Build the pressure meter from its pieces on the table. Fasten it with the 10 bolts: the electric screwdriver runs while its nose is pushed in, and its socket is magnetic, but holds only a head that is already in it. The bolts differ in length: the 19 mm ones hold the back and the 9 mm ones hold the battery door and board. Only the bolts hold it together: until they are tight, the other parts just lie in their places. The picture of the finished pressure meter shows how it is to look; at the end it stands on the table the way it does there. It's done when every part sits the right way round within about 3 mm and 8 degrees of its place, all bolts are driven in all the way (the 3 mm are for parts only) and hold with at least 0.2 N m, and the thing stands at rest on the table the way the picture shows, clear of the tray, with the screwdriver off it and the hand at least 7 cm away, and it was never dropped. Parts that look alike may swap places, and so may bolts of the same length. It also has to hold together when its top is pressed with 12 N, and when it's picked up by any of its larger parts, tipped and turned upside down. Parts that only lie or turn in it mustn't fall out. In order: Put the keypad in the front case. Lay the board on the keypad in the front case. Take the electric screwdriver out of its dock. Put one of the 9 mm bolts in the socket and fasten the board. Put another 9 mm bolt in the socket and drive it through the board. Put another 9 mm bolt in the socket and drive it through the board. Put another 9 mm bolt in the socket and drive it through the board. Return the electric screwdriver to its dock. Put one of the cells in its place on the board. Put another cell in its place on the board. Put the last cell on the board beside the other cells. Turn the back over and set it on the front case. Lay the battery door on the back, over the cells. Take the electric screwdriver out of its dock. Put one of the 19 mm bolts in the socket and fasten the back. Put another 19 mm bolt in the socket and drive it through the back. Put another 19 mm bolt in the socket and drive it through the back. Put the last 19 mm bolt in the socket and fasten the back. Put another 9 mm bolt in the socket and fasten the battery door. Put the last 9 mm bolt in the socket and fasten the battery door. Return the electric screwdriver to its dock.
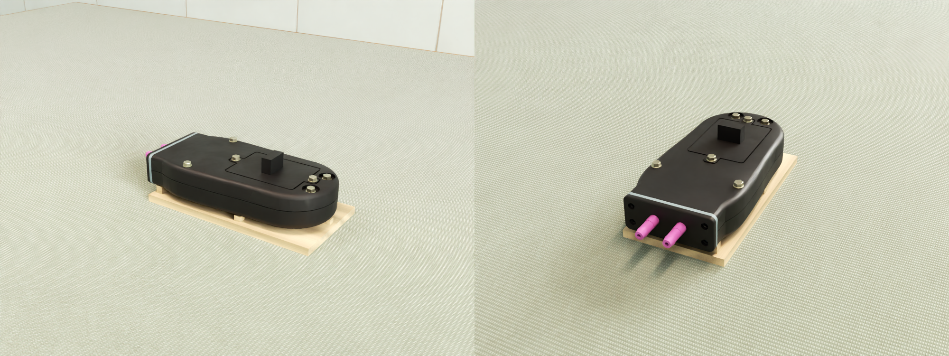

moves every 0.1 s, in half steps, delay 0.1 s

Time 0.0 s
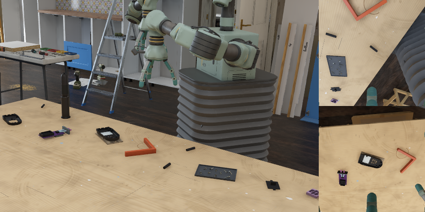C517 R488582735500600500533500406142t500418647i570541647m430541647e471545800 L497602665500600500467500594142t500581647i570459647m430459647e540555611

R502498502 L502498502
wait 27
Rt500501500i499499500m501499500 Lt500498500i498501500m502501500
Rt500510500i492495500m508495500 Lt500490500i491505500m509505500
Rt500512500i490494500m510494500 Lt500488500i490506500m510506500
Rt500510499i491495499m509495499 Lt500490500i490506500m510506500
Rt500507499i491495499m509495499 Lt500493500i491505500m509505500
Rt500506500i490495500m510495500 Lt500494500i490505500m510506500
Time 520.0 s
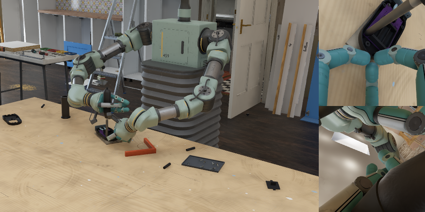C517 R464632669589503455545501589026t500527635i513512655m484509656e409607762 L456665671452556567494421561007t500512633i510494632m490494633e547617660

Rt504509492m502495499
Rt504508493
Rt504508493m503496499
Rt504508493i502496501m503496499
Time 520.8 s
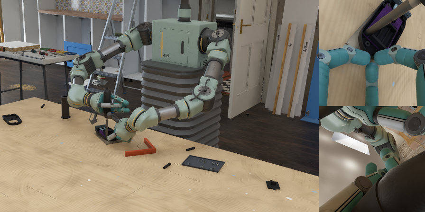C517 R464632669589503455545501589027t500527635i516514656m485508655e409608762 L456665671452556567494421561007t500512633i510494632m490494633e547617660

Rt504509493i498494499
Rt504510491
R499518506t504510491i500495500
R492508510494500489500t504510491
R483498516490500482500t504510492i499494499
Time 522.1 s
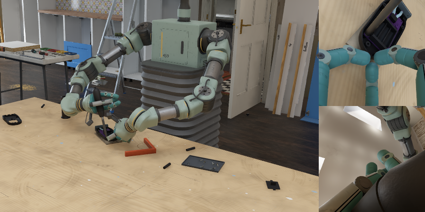C517 R451626677585467458545504589024t500525637i513512655m485508656e413618765 L455666671452556567494421561007t500512633i510494632m490494633e547617660

R461496528482500471500t504510491i501496500
R474494521488500478500t504509492
R486490513t504508493
R494484509t504508493i500496500
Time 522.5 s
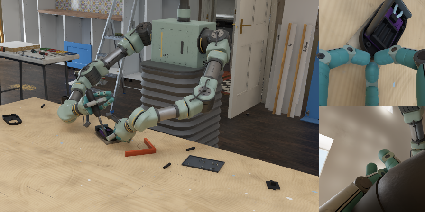C517 R445626680580453461546505589025t500527635i514512656m485508655e417622764 L455666671452556567494421561007t500512633i510494632m490494633e547617660

R495476507t504508493
R494468509t504508493
R492462510t504508493i499497500m499496499
R492462510t504508493i498496499
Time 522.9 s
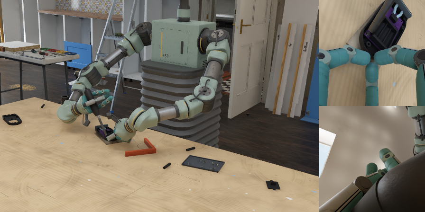C517 R444623681579451462546505589026t500527635i515513656m485508655e415621766 L455666671452556567494421561007t500512633i510494632m490494633e547617660

R493470507t504508493
Rt504508493m499496500
Rt504508493i499496499
R502492502t504508493
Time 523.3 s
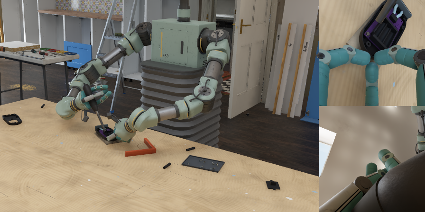C517 R443619682579451462546505589025t500527635i513512655m485508655e413619768 L455666671452556567494421561007t500512633i510494632m490494633e547617660

Rt504508493
Rt504508493
Rt504508493i500497500
Rt504508493
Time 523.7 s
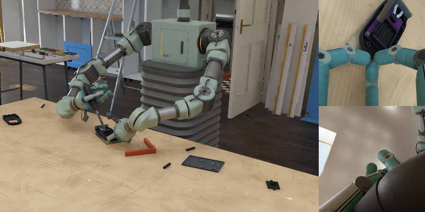C517 R443619682579451462546505589027t500527635i513513656m484508656e413619768 L455666671452556567494421561007t500512633i510494632m490494633e547617660

Rt504508493
Rt504508493i500497500
Rt504508493
Rt504508493m499495500
Rt504508493
Rt504508493
Rt504508493m500496500
Rt504508493i498496499m499496500
Rt504508493
Rt504509493m502494499
Rt504509493m503494499
Rt504510491
Rt504510491m503494498
Rt504510491i501496500m504494498
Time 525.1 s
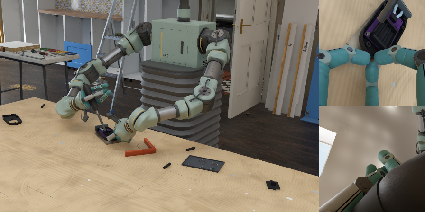C517 R443619682579451462546505589026t500526636i512512655m483509656e413619768 L455666671452556567494421561007t500512633i510494632m490494633e547617660

Rt504510492m502495499
Rt504509492m502495498
Rt504510491
Rt504510491
Rt504509492m502495498
Rt504508493
Rt504508493
Rt504508493m499497500
Rt504508493
Rt504508493m498497501
Rt504508493i500495500m498497501
Rt504508493
Rt504508493m497498501
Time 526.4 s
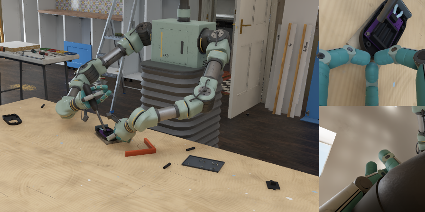C517 R443619682579451462546505589026t500527635i514513656m485508656e413619768 L455666671452556567494421561007t500512633i510494632m490494633e547617660

Rt504508493i501496500m496498501
Rt504508493i501496500
Rt504509493m498497500
Rt504509493i499495499m498497500
Rt504510491i498494499
Rt504510491i499495499
Rt504510491i498494498
Rt504509492i497494498m501496499
Rt504509492
Rt504509492i497495498m502495499
Rt504508493i497495498m503494498
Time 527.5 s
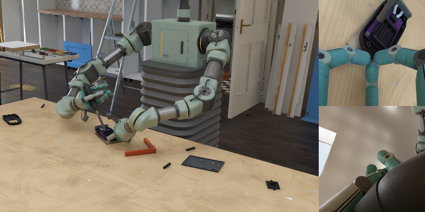C517 R443619682579451462546505589021t500527634i508509653m486507655e413619768 L455666671452556567494421561007t500512633i510494632m490494633e547617660

Rt504508493m503494498
Rt504508493i500497500m503495499
Rt504508493
Rt504508493i501498501
Rt504508493i501498501m500496499
Rt504508493i501497501
Rt504508493i503498501
Rt504508493i503498501
Rt504508493i503498500m498496500
